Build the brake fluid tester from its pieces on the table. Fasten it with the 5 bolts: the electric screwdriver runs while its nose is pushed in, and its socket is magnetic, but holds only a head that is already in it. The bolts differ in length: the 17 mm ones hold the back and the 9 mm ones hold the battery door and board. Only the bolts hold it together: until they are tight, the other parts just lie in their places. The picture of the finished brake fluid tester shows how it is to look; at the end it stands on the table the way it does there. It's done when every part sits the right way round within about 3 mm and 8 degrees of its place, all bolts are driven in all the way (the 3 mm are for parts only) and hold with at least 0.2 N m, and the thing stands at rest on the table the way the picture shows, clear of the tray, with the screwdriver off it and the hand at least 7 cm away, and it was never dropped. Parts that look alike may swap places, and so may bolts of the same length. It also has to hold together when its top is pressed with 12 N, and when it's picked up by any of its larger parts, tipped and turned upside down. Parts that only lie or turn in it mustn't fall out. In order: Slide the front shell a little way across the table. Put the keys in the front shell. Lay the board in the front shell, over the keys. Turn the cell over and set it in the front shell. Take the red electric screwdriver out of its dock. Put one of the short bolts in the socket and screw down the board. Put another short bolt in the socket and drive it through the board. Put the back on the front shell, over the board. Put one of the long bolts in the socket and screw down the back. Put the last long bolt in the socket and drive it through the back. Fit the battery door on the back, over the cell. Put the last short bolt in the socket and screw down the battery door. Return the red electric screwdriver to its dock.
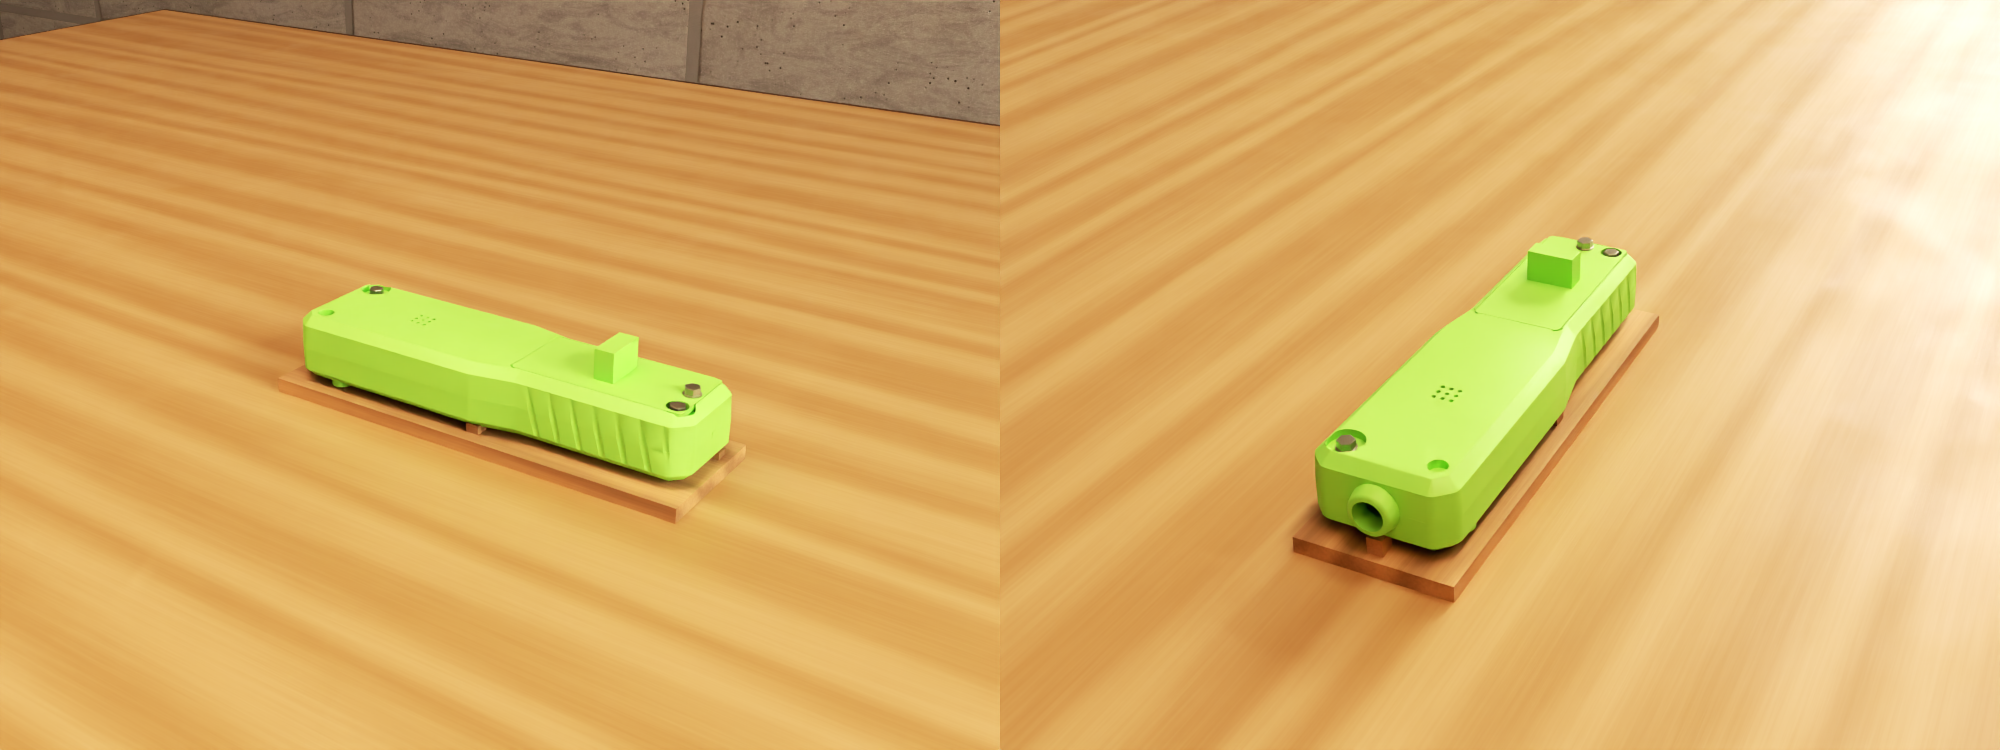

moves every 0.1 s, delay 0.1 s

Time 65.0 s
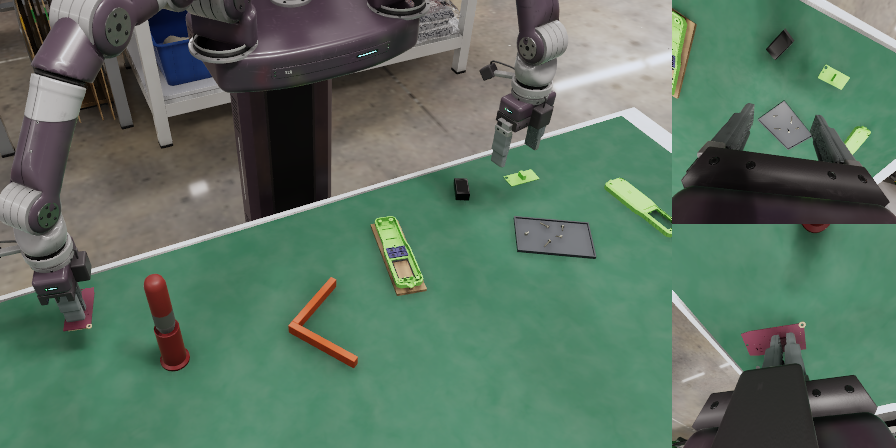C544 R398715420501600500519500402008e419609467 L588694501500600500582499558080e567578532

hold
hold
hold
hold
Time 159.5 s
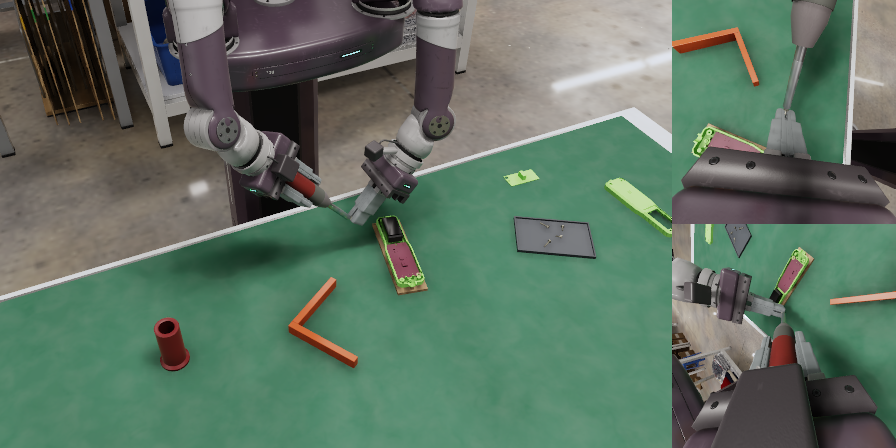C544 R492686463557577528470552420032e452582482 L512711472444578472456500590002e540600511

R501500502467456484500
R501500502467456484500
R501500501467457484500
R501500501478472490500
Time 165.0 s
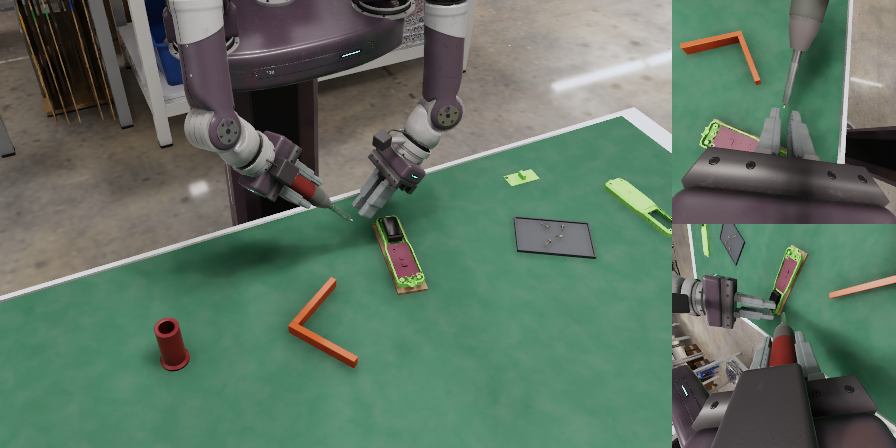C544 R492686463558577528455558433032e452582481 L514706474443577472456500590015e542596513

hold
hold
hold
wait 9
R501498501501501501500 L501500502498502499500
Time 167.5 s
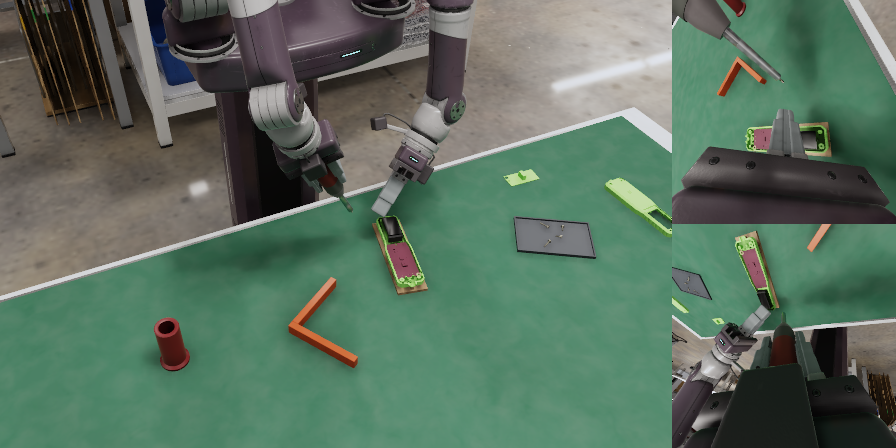C544 R501683468531589534407536490032e464575484 L523712479450570448505562578000e546605525

R512497503504523517500 L511506510484510484500e504506506
R513498503502523516500e516498506 L510506508486508485500e505506502
R514499502500523515500 L507506507489506488500
R515497503499524514500 L505504505494504491500e503504500
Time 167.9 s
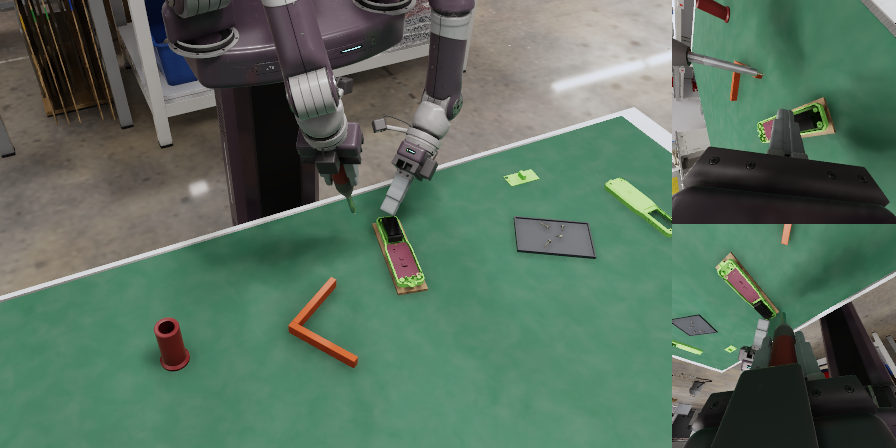C544 R506683469518593531403511522032e471574486 L528715483457567439530574561000e547608529

R516496503498525513500e515500509 L503501503496502495500
R517498502497525512500 L501501502e502501497
R517499502496525511500 L499501502500500499500
R520498502495526509500
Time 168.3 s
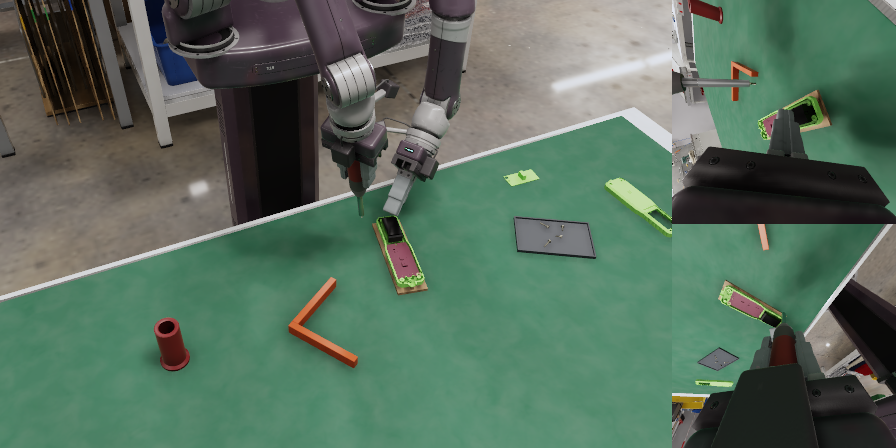C544 R514682469509597523417495555032e478574490 L529716484460567437536575556000e548610529

R520501504495526508500 L499500501
R521500505494526507500
R521501506493526506500
R521503505493525504500
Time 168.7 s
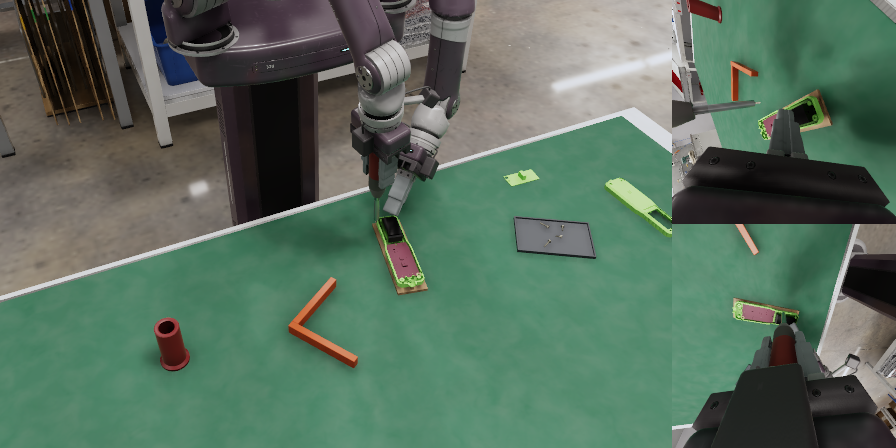C544 R522683471503599513444491582032e485574493 L529716484460567437536574556000e548609528

R520506505493523502500
R516509505495519501500
R512511504496514500500
R507511502497509500500
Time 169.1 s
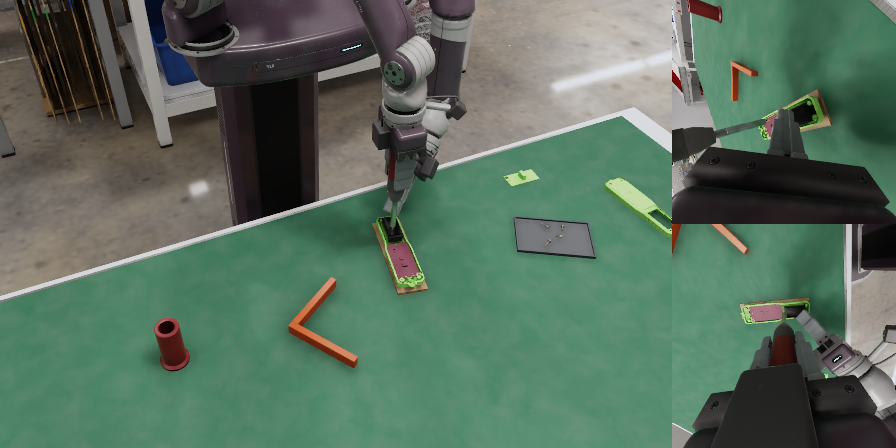C544 R530687473501600504472497596032e491577497 L529716484460567437536574556000e548609528

R503511501498505500500
R501508501
R499505501
hold
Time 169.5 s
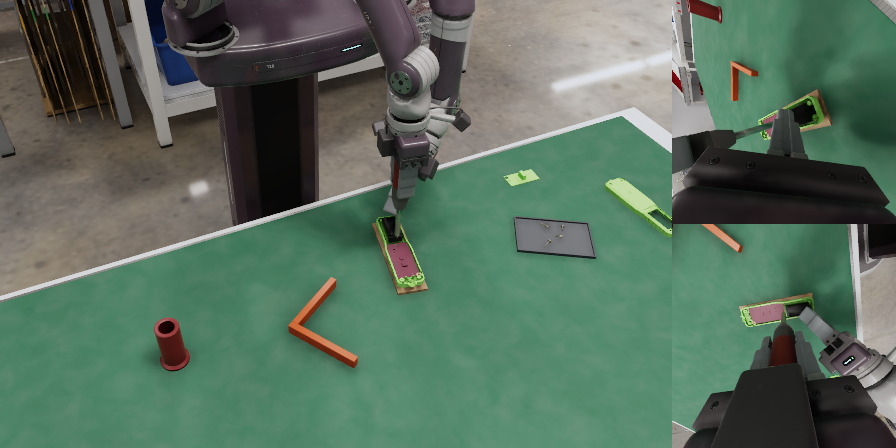C544 R532692473501600501478499598032e494580497 L529716484460567437536574557000e548609528

hold
hold
hold
hold
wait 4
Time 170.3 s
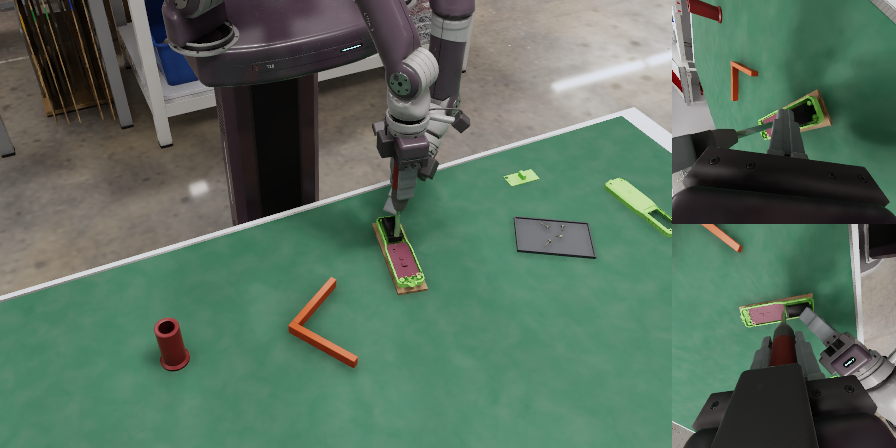C544 R532692473501600501478499598032e494581497 L529716484460567437536574556000e548609528

hold
hold
hold
hold
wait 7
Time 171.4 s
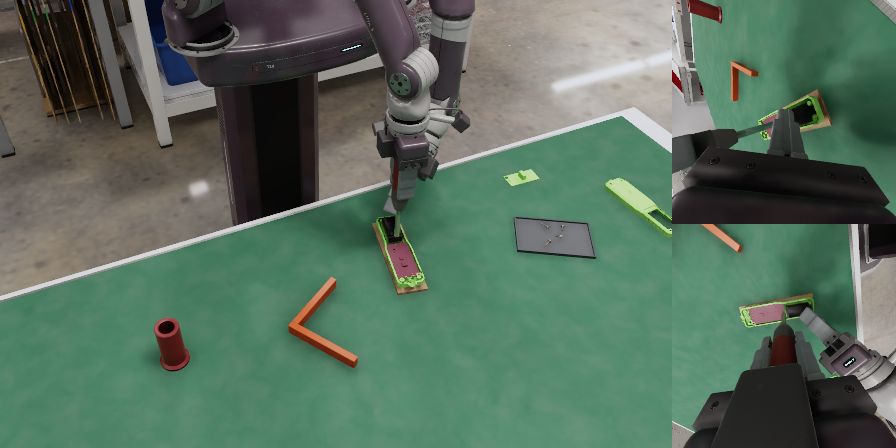C544 R532692473501600501478499598032e494581497 L529716484460567437536574556000e548609528

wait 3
R499500501 L499501501
R500501501 L499502501
R500502501 L499504501500501500500e504505494
R500503501 L499505501
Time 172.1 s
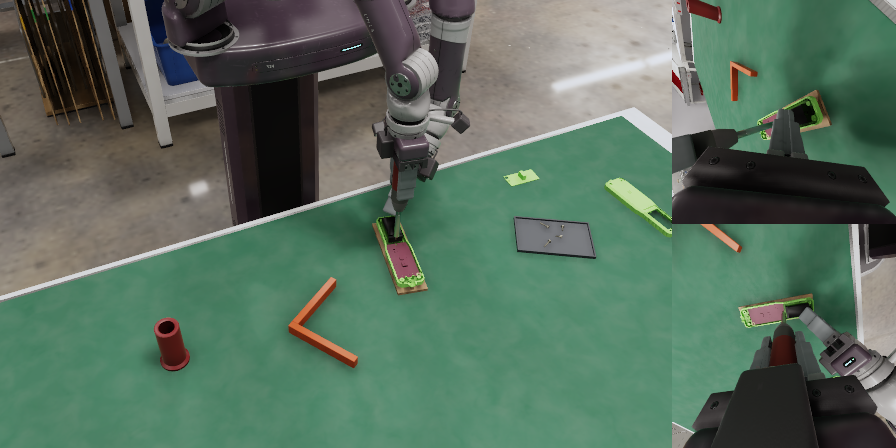C544 R532693473501600501478499598032e494581497 L529717484460567437536574556000e548610528

R500504501 L499506501500501500500
R500503501 L498506502
R499501501500500500500 L498505502
R499501501 L499504501
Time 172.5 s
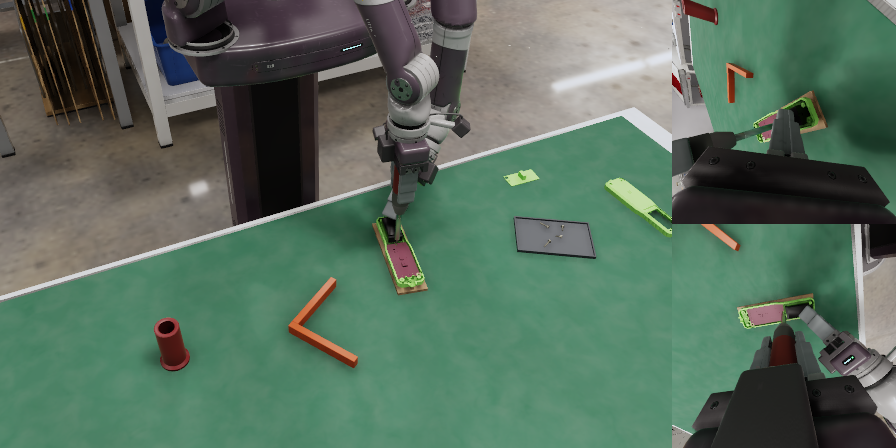C544 R532695473501600501478499598032e495583497 L529720484459567438537574556000e550612527

R499501500 L499504500
R499501500 L499504500
R499500500 L499504499
R499500500 L499505499
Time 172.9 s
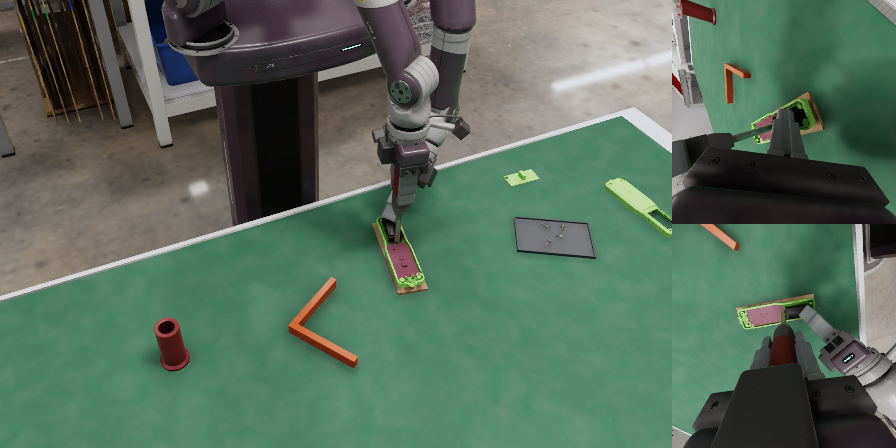C544 R532696473501600501478499598032e496583496 L529721484459567438537574556000e550614526

hold
hold
L499505499501500500500
hold
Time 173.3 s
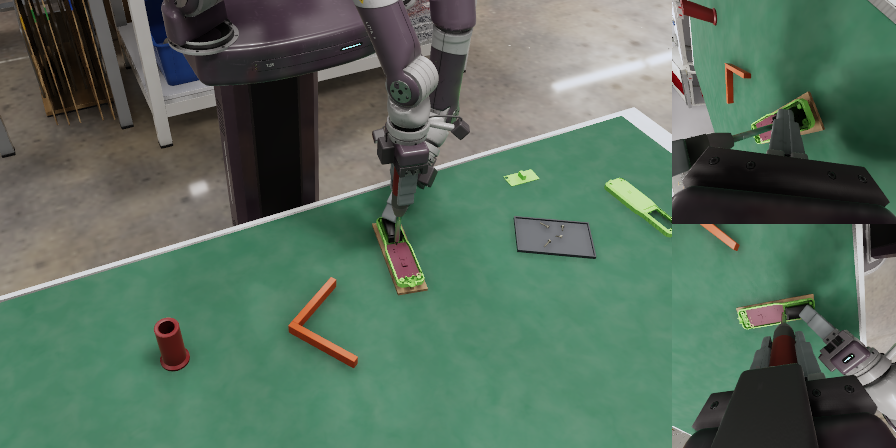C544 R532696473501600501478499598032e496584496 L529721484459566437537575555000e550614526

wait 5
R500499499
R500499500
hold
hold
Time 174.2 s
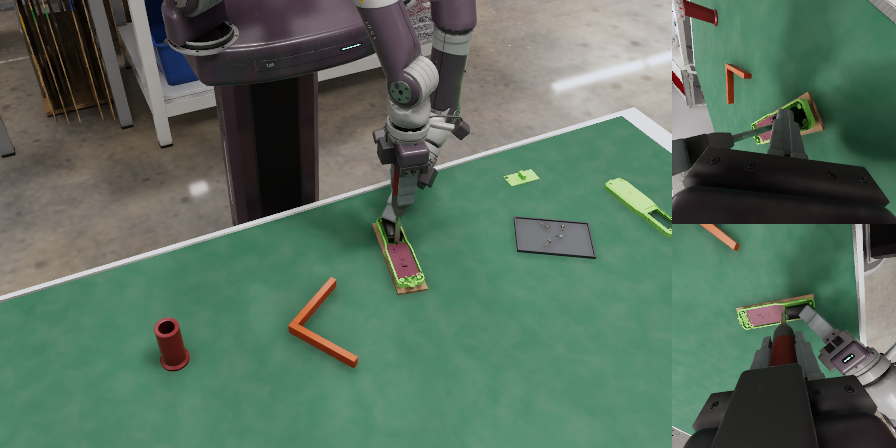C544 R532696473501600501478499598032e496584496 L529722484458566437536575555000e550615526

R500499501
hold
R499499501
R498499500
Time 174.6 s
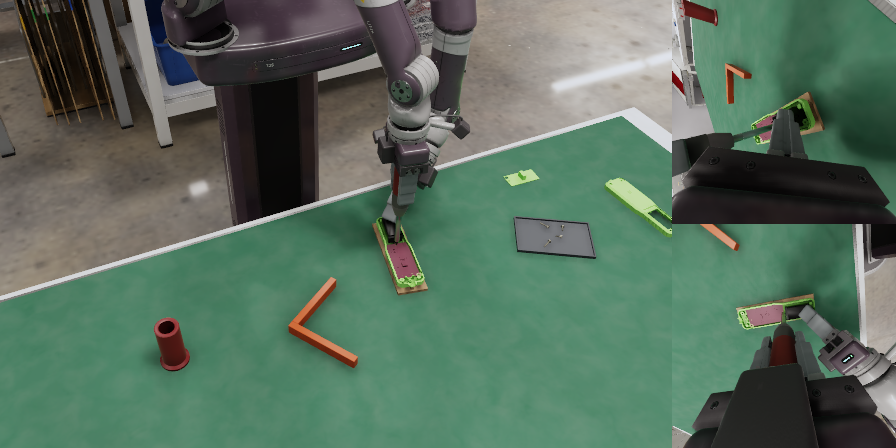C544 R532696473501600500478500598032e496584496 L529722484458566437536575555000e550615526

hold
R498500499
hold
R499499499
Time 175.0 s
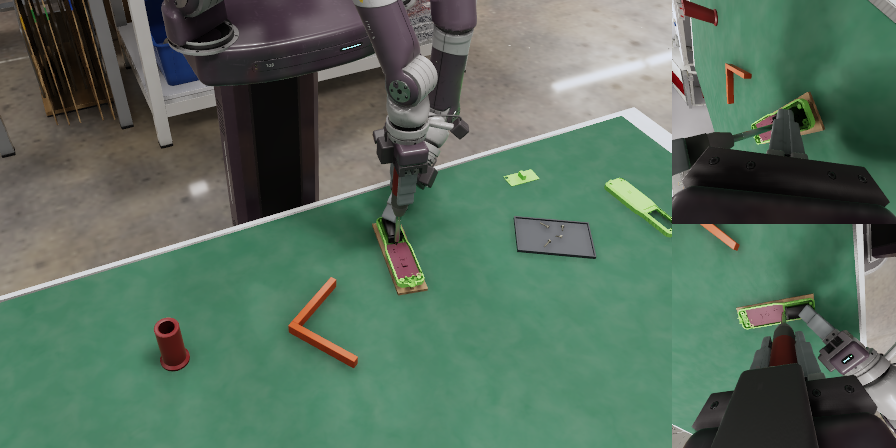C544 R532696473502600501478500598032e496583496 L529721484458566437536575555000e550615526

R500499499
R501500499
R502500499
R502499500
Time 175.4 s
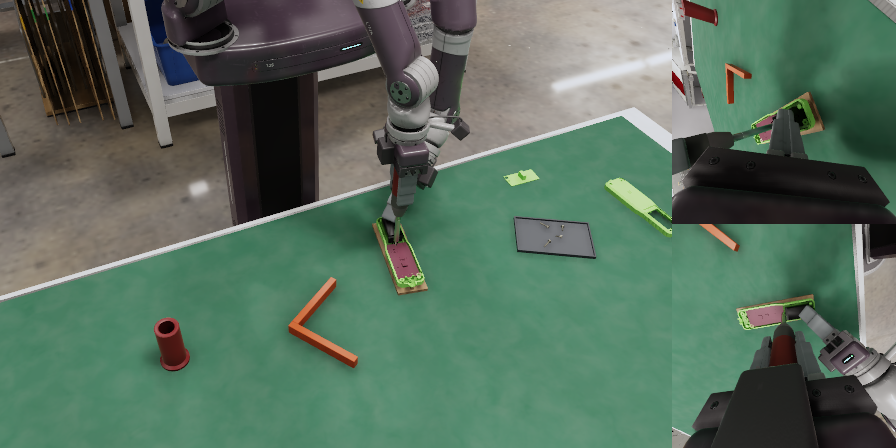C544 R532696473501600501478499598032e496584496 L529721484458566437536575555000e550615526

R501499501
hold
R499499502
R498499501
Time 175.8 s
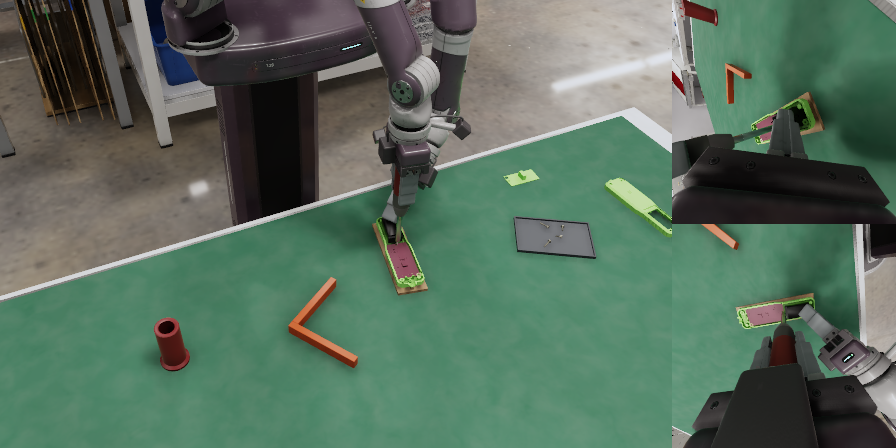C544 R533696473501600501478499598032e496584496 L529721484458566437536575555000e550615526

R498500500
R498500499
hold
hold
